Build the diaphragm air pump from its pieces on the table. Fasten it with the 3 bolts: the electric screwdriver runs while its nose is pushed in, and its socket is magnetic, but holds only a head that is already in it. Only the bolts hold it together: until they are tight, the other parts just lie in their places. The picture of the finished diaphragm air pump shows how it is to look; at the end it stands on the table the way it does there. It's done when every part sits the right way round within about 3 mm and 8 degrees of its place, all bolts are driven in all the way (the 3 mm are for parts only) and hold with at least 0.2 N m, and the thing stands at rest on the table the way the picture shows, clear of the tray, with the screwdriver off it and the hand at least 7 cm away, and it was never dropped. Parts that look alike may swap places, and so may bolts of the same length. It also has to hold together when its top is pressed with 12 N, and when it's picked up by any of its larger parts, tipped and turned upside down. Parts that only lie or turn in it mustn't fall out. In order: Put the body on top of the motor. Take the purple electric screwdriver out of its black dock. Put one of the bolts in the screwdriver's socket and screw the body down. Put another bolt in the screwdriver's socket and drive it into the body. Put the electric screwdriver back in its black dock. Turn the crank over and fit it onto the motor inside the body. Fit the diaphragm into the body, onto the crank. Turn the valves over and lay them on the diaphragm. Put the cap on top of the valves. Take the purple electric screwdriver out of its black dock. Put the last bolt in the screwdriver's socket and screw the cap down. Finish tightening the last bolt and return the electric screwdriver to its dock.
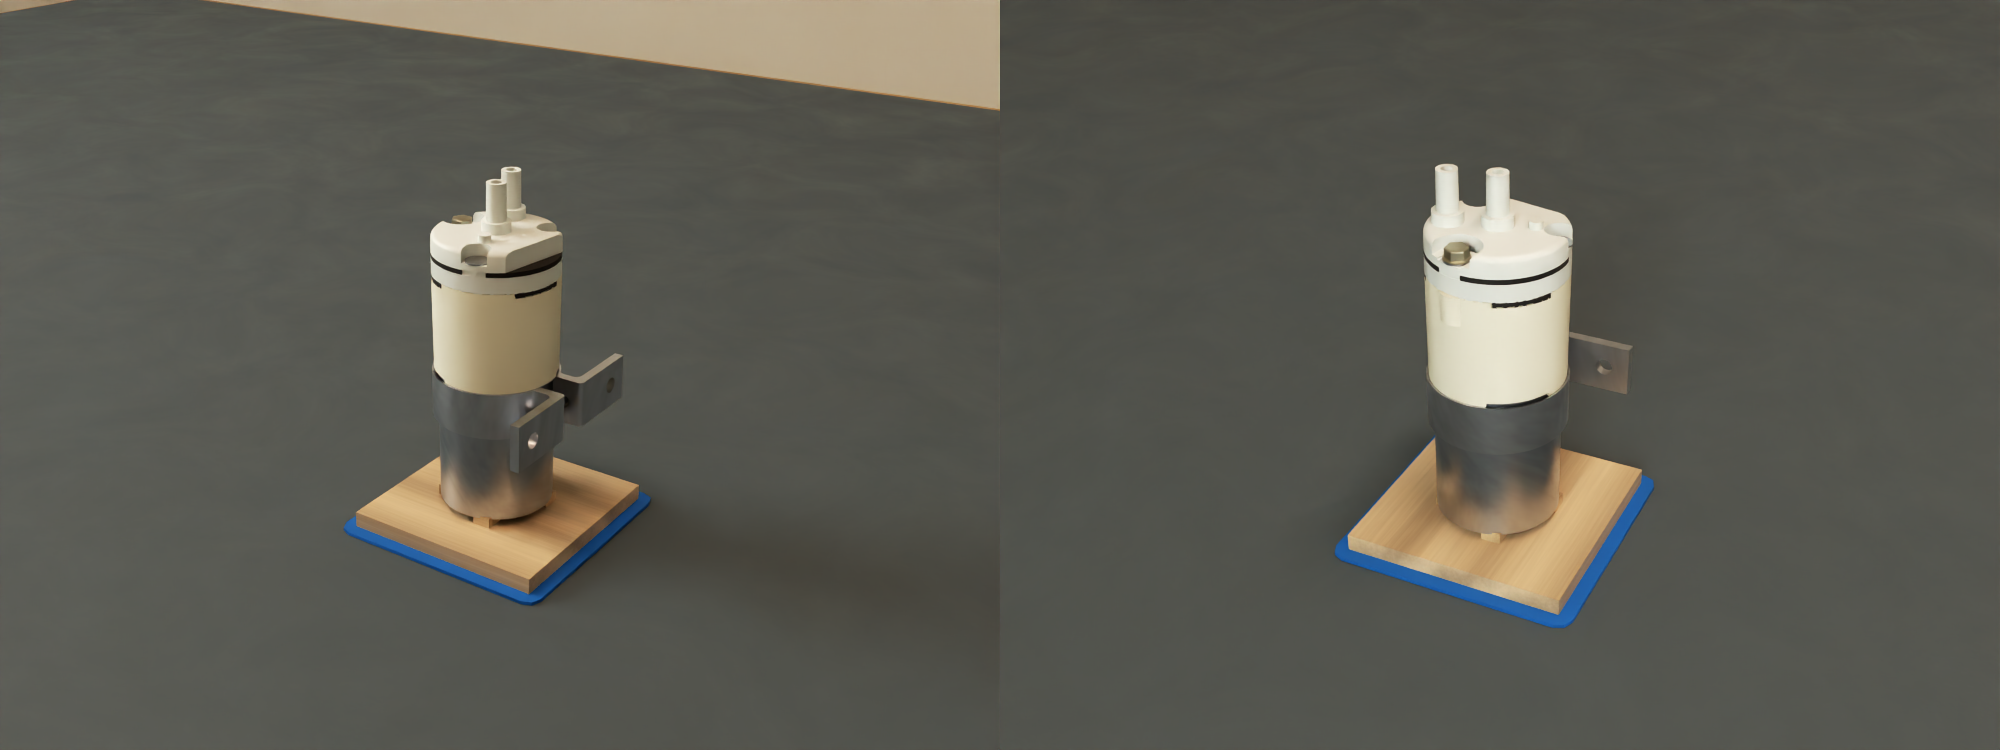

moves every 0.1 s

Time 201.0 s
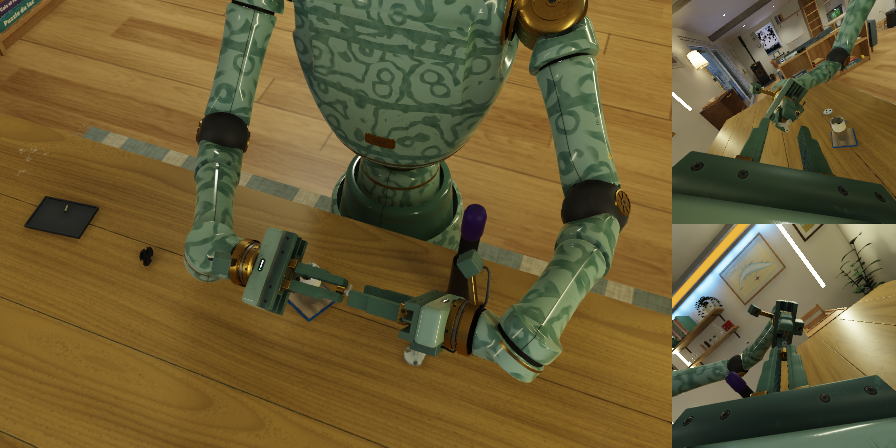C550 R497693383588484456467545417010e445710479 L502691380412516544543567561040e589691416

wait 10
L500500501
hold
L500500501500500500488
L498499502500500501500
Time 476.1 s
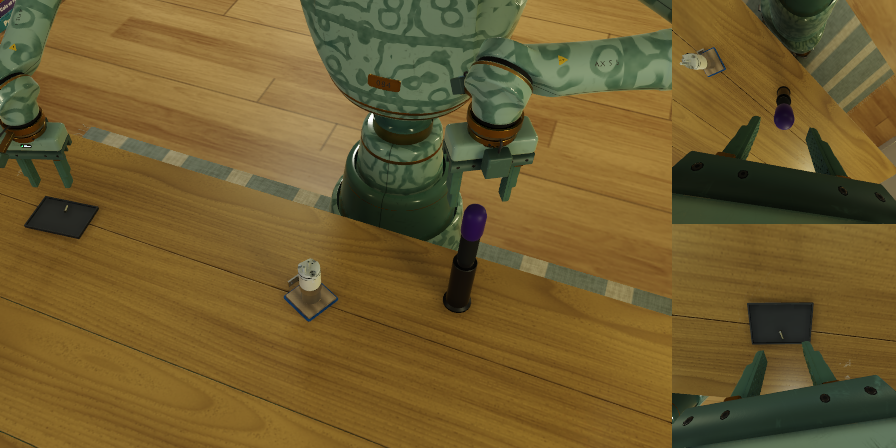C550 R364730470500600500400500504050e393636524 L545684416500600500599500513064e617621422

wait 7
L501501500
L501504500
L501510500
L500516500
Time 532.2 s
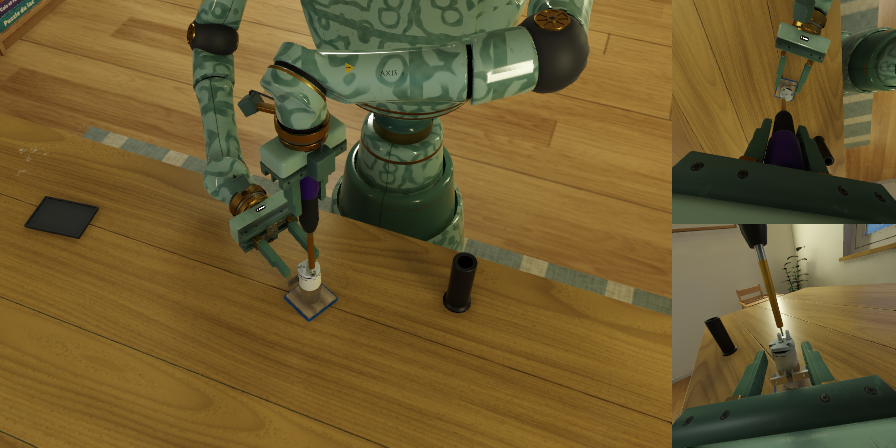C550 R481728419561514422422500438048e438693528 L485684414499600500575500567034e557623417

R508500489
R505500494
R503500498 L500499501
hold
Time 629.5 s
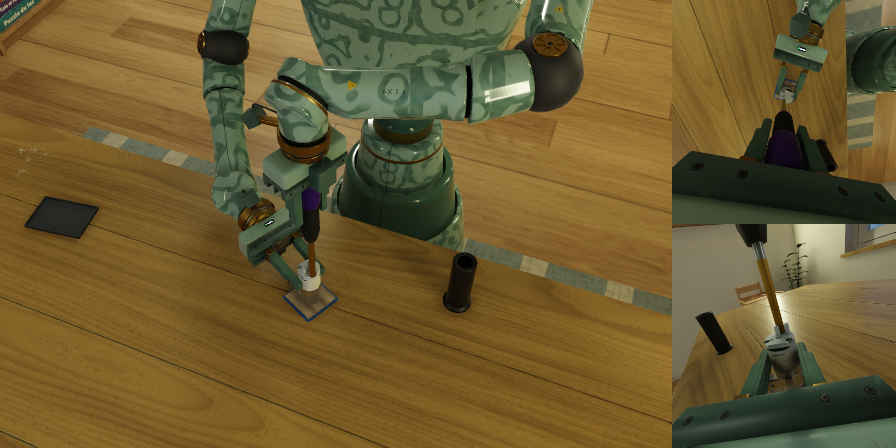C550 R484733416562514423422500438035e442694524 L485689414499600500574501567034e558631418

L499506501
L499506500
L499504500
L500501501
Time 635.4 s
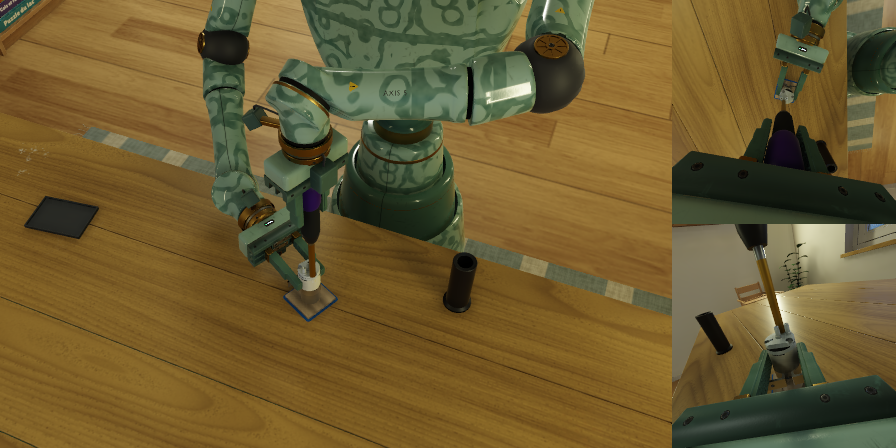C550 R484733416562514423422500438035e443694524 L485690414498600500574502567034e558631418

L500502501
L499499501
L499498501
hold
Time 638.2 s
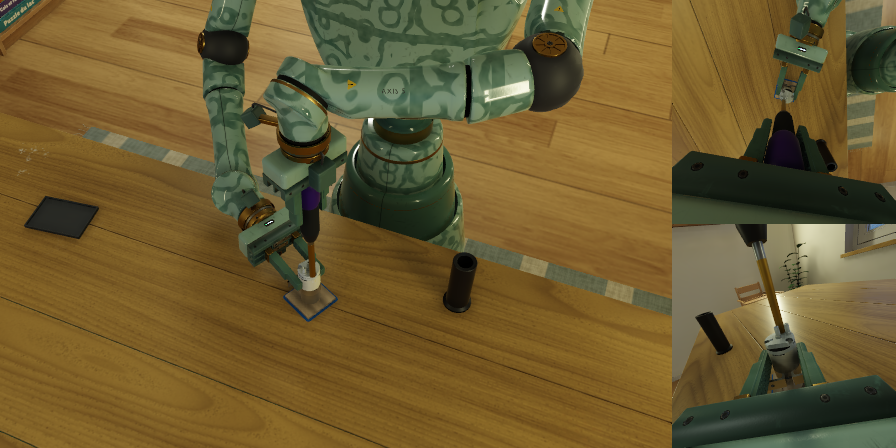C550 R484733416562514423422500438035e442694524 L485689414499600500574501567034e558631418

L499502501
L500505501
L500506501
hold
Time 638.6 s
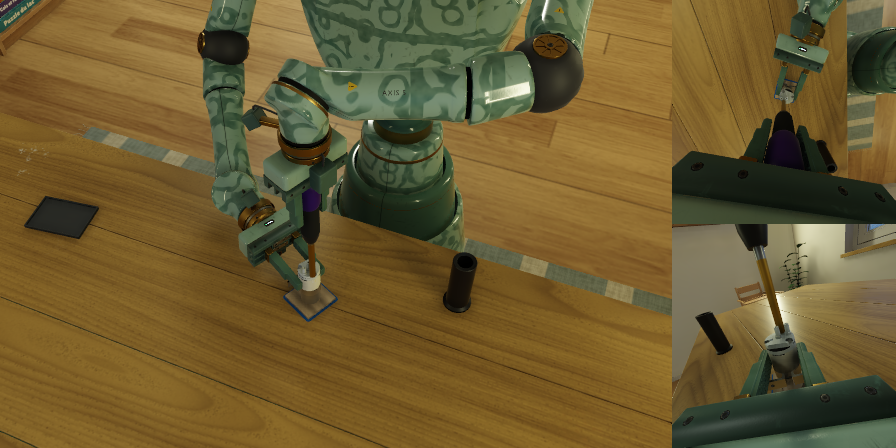C550 R484733416562514423422500438035e442694524 L485690414498600500574501568034e558631418

L499501501
L499499501
L499498501
hold
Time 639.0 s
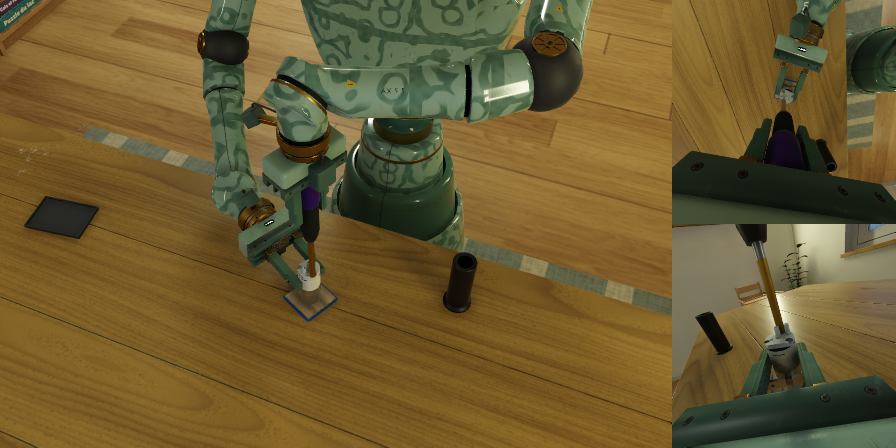C550 R484733416562514423422500438035e442694524 L485689414499600500574501567034e558630418

L500502501
L500505501
L499506501
hold
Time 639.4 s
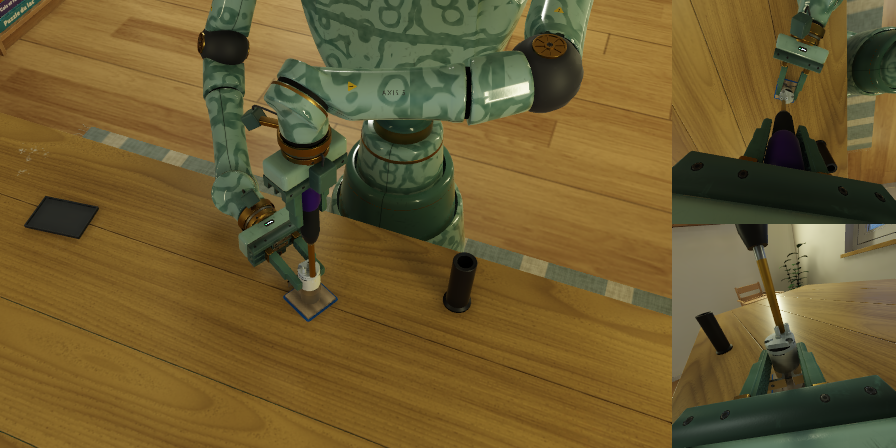C550 R484733416562514423422500438035e443694524 L485690414499600500574501568034e558631418

L499501501
L499498501
L499498501
hold
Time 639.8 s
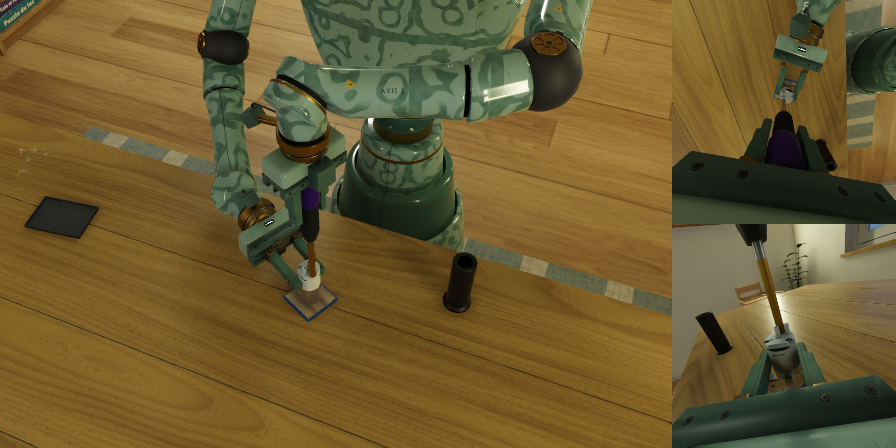C550 R484733416562514423422500438035e442694524 L485689414499600500574501567034e557630418

L499503501
L499506501
L499506501
hold
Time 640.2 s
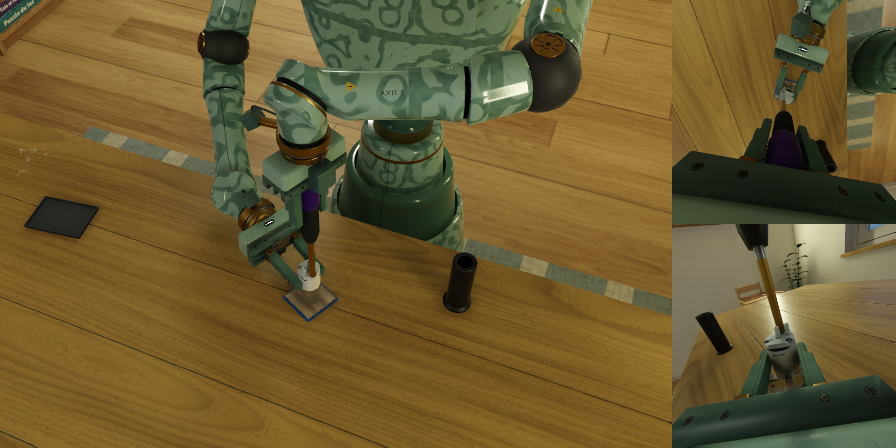C550 R484733416562514423422500438035e443694524 L485690414499600500574501568034e557631418

L500502501
L500499501
hold
L499500501
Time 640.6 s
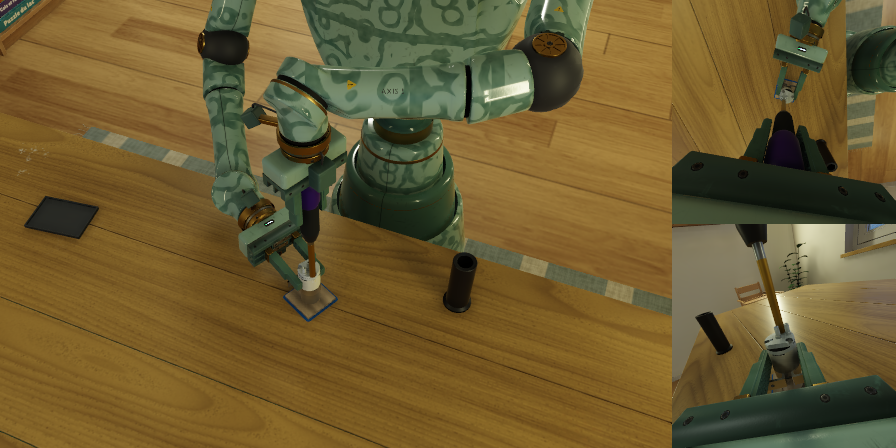C550 R484733416562514423422500438035e442694524 L485689414499600500574501567034e558631418

L499503501
L499506501
L499506501
hold
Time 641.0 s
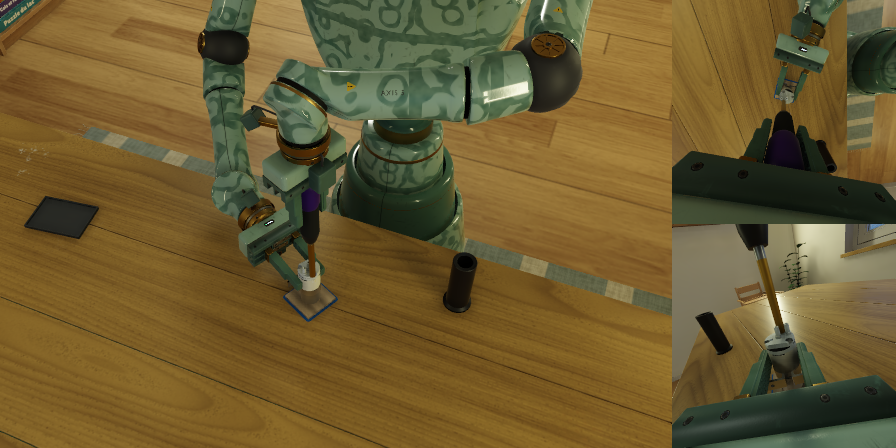C550 R484733416562514423422500438035e443694524 L485690414499600500574501567034e557631418

L499502501
L499499501
L499498500
hold
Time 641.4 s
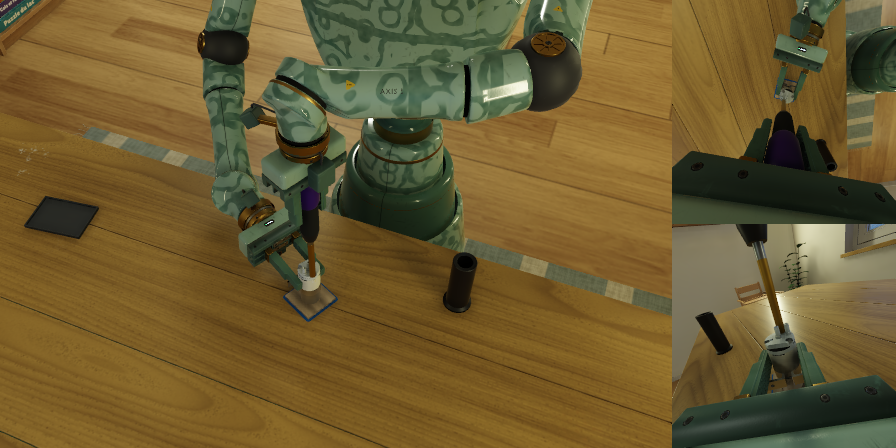C550 R484733416562514423422500438035e442694524 L485689414499600500574501567034e557631418

L500502501
L500505501
L500505501
L499504500
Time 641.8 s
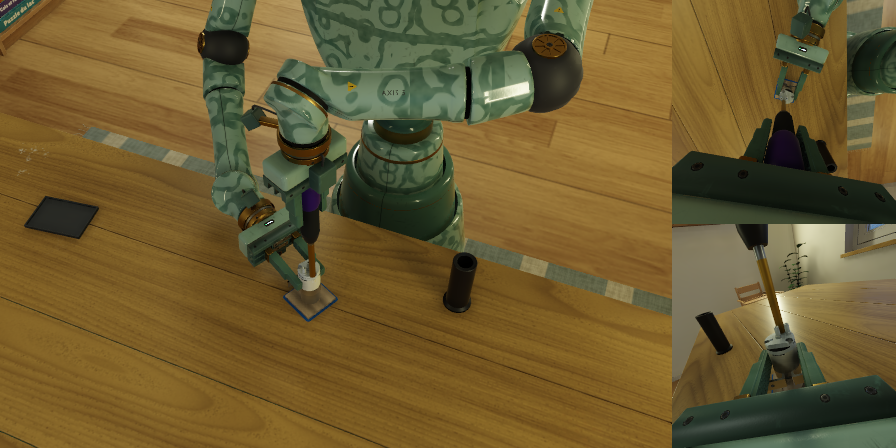C550 R484733416562514423422500438035e442694524 L485690414499600500574501568034e558631418

L499502501
L500499501
L500498501
hold
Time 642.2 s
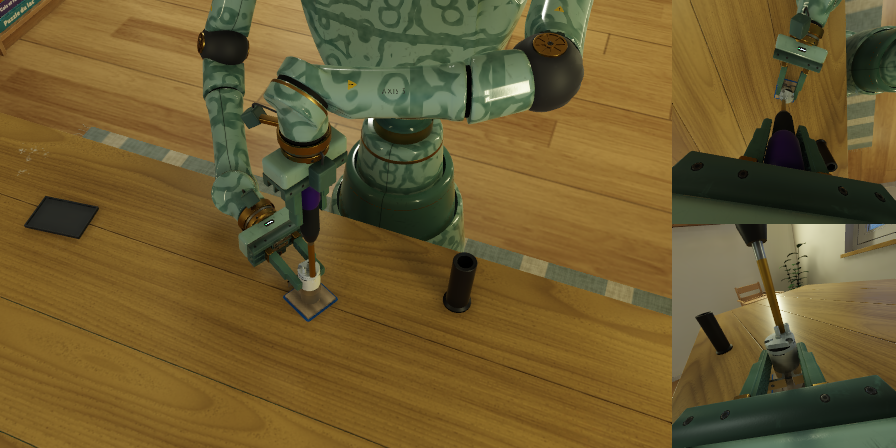C550 R484733416562514423422500438035e442694524 L485689414499600500574501567034e558631418

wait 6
L499502501
L499503501
hold
L500503501
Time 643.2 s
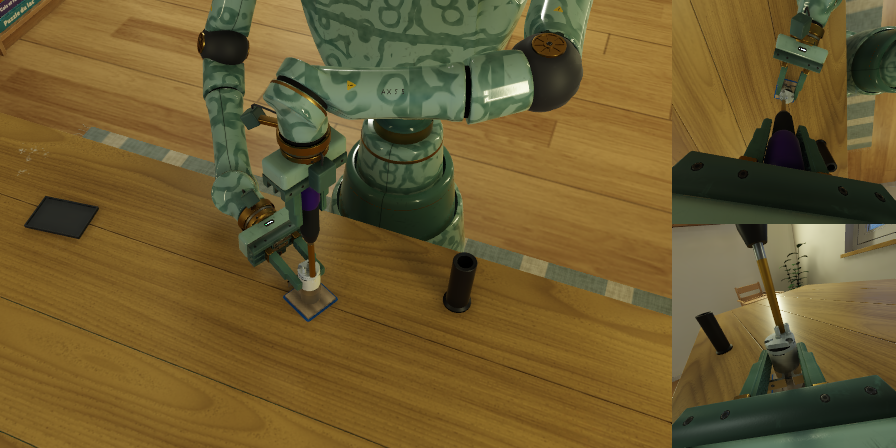C550 R484733416562514423422500438035e442694524 L485689414499600500574501568034e558631418

L500504501
hold
hold
L499504501
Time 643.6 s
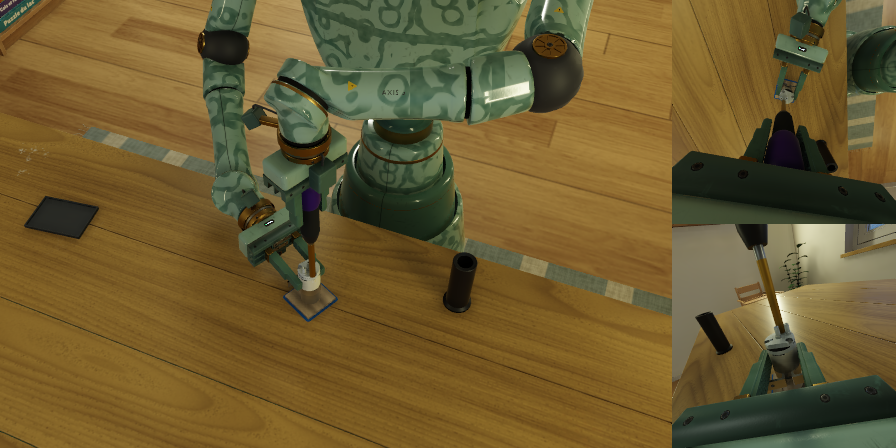C550 R484733416562514423422500438035e443694524 L485689414499600500574501567034e558631418

hold
hold
hold
hold
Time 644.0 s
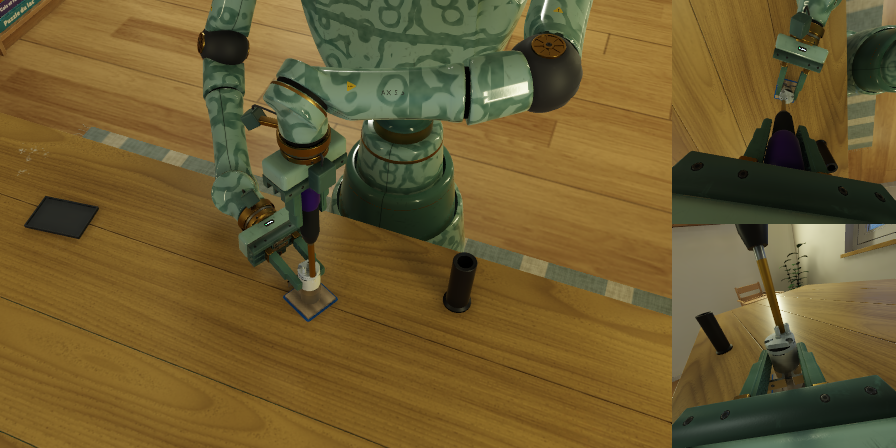C550 R484733416562514423422500438035e443694524 L485690414499600500574501567034e557631418

hold
hold
L500502500
L500499500
L500497500
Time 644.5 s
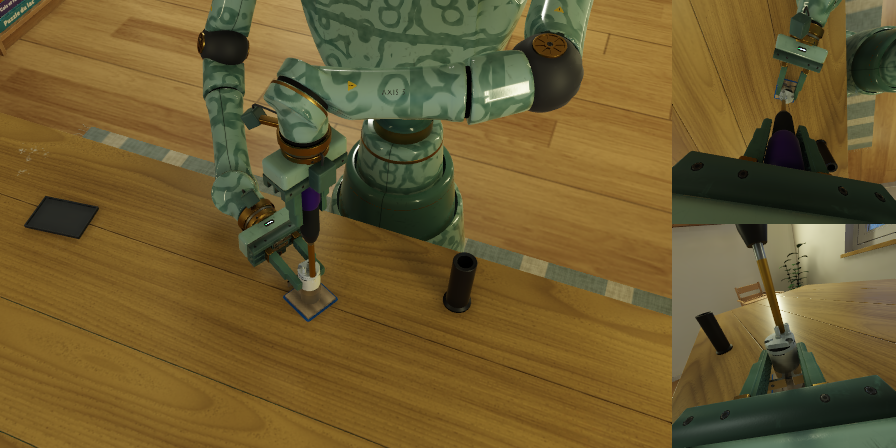C550 R484733416562514423422500438035e442694524 L485689414499600500574501567034e558631418

hold
L500502501
L500505501
L499506501
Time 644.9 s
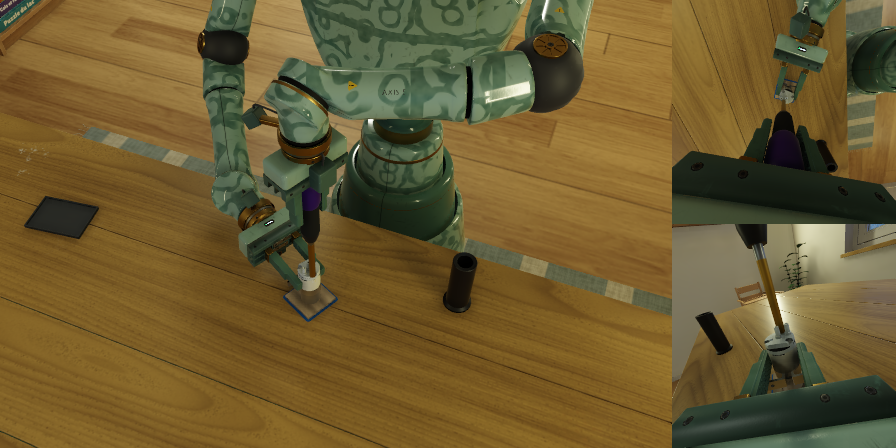C550 R484733416562514423422500438035e442694524 L485689414498600500574501567034e558631418

L499505500
L500503501
L500500501
L500498500
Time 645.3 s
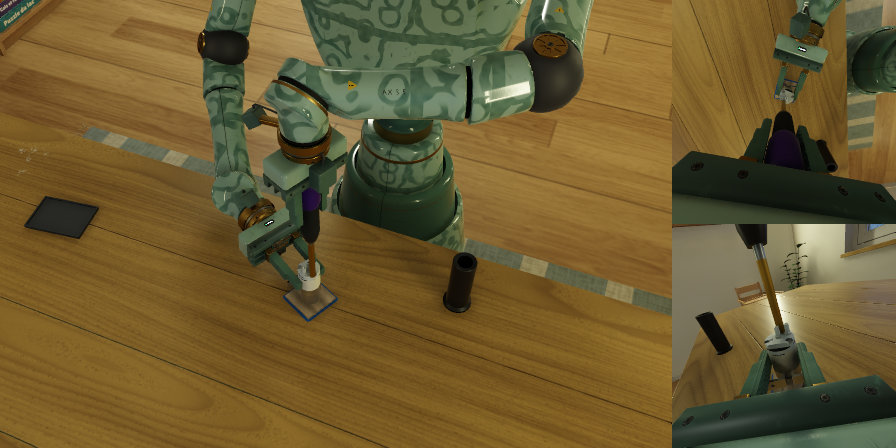C550 R484733416562514423422500438035e442694524 L485689414498600500574501567034e558631418

hold
L500502501
L500505501
L500506501
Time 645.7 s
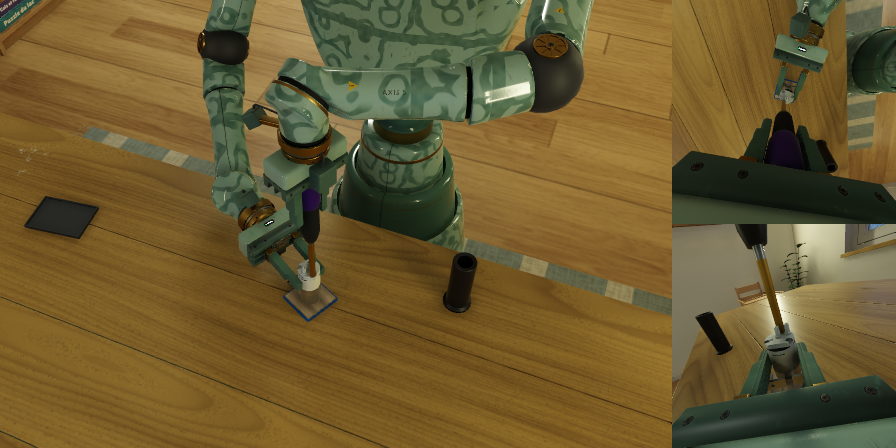C550 R484733416562514423422500438035e442694524 L485689414498600500574501567034e558631418

L500505501
L500502501
L500499500
L500498500
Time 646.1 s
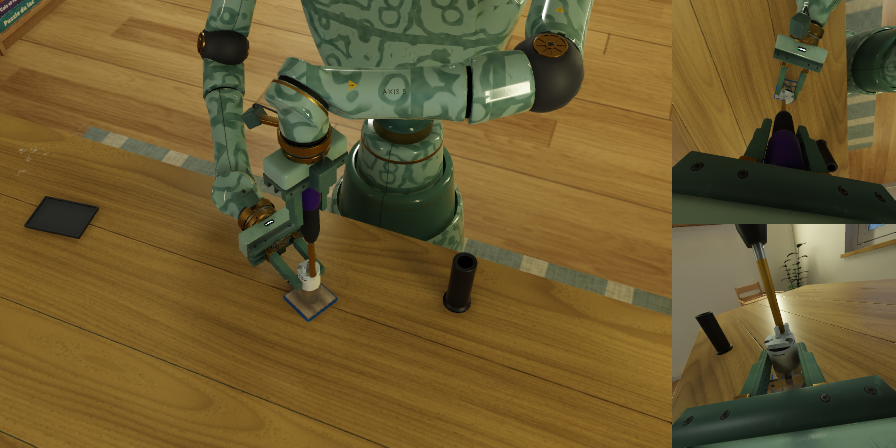C550 R484733416562514423422500438035e442694524 L485689414498600500574501567034e558631418

L500499500
L500501500
L500504500
L500505500
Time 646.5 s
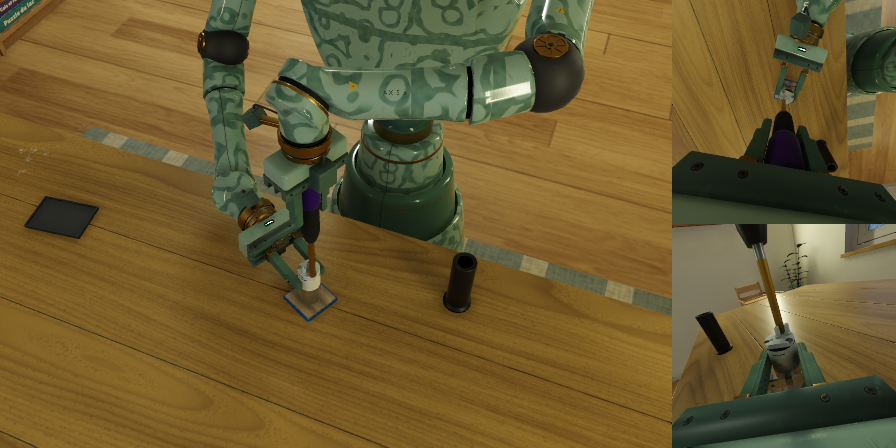C550 R484733416562514423422500438035e442694524 L485689414498600500574501567034e558631418

L500504500
L500502500
L500499500
L499498500
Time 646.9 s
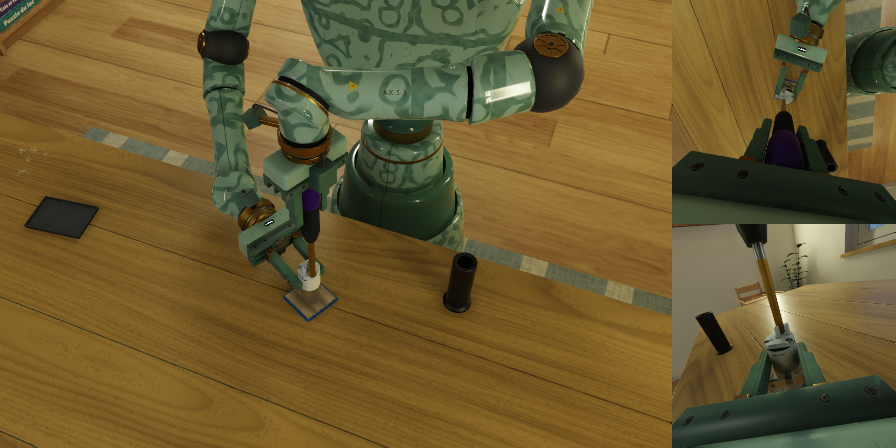C550 R484733416562514423422500438035e443694524 L485689414498600500574501567034e558631418

hold
L500502501
L500505501
L500506501
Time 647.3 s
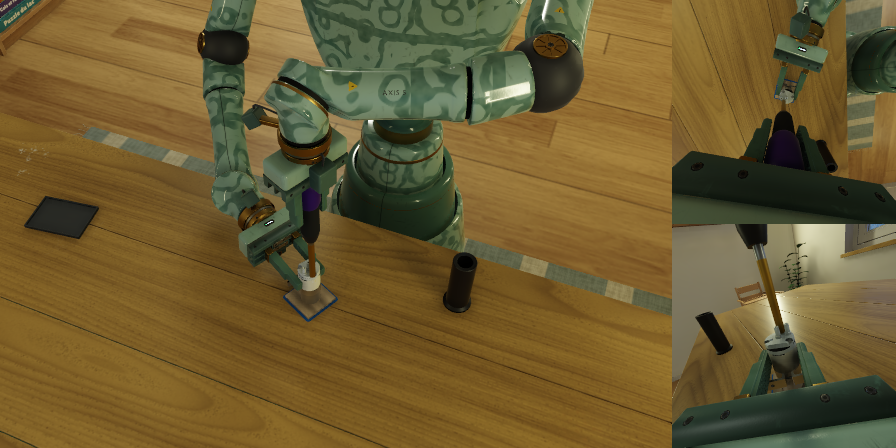C550 R484733416562514423422500438035e442694524 L485689414498600500574501567034e558631418

hold
L500502500
L500499500
L499498500
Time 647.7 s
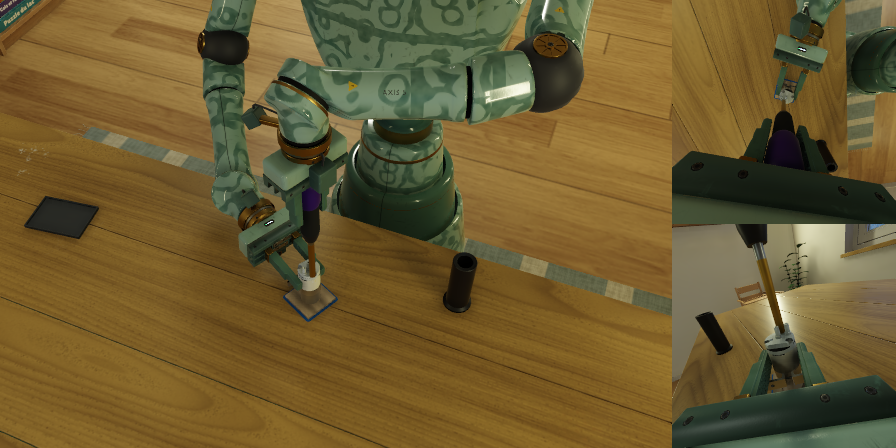C550 R484733416562514423422500438035e443694524 L485689414498600500574501567034e558631418

L499499500
L500501501
L500505501
L500506501
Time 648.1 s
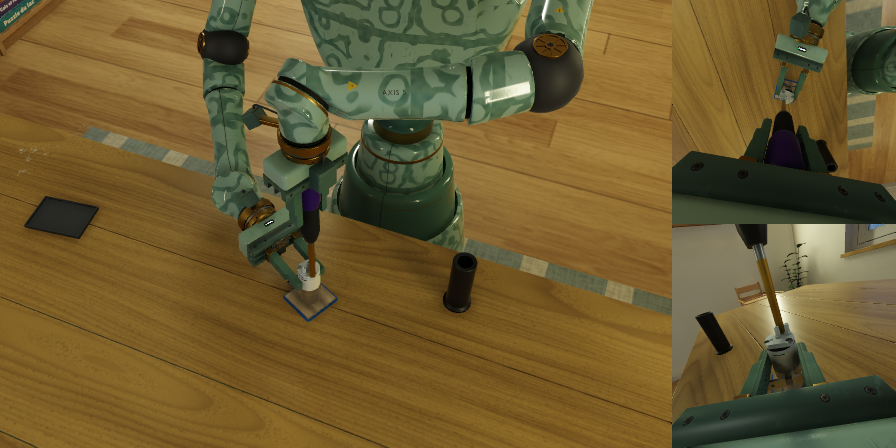C550 R484733416562514423422500438035e442694524 L485689414498600500574501567034e558631418

L500505501
L500502501
L500499501
L499498501
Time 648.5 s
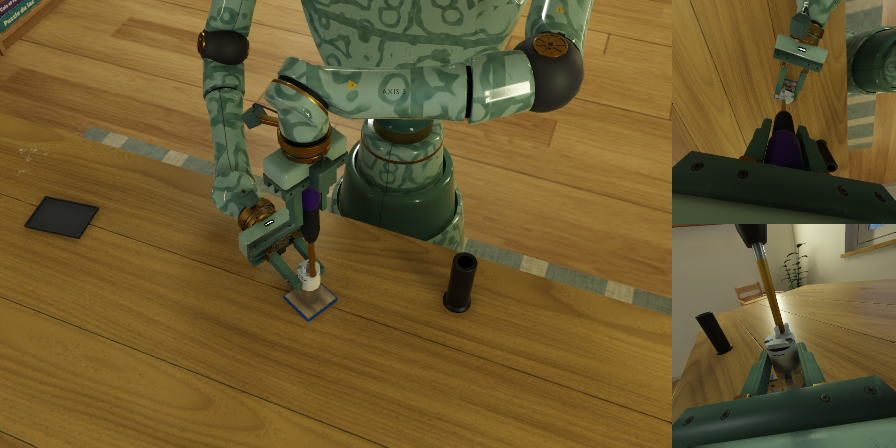C550 R484733416562514423422500438035e443694524 L485689414498600500574501567034e558631418

hold
L500502501
L500504501
L500504501
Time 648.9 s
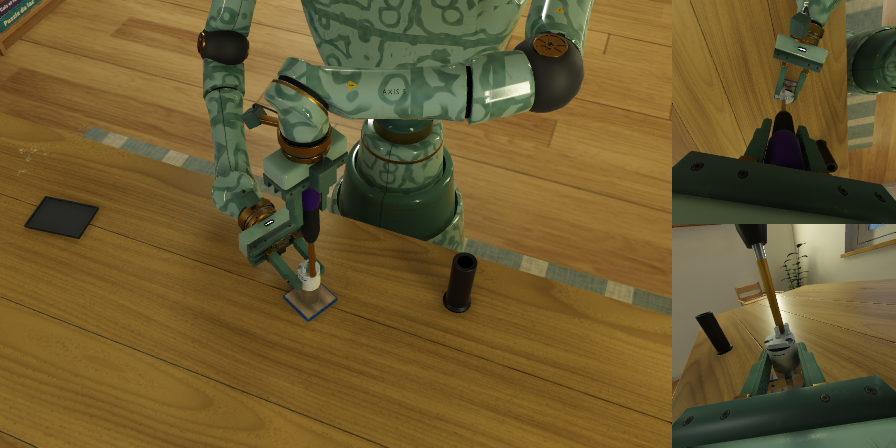C550 R484733416562514423422500438035e442694524 L485689414498600500574501567034e558631418

hold
hold
L500499501
L500498501
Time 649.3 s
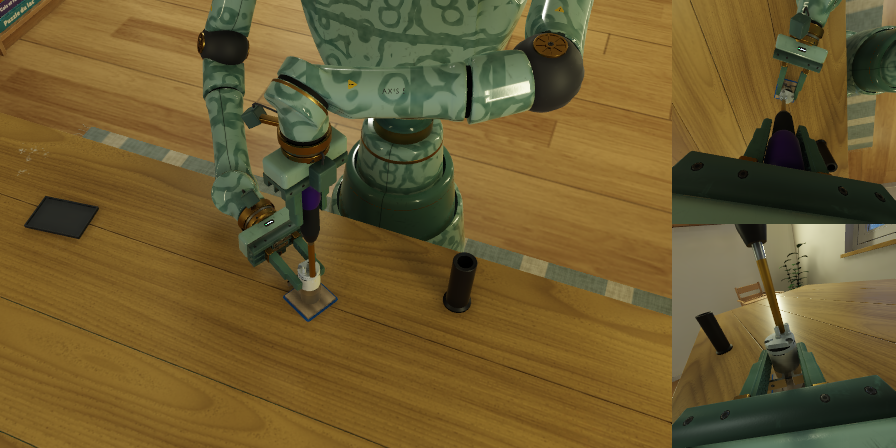C550 R484733416562514423422500438035e442694524 L485689415498600500574501567034e558631418

L500499501
L500501501
L500504500
L500505500
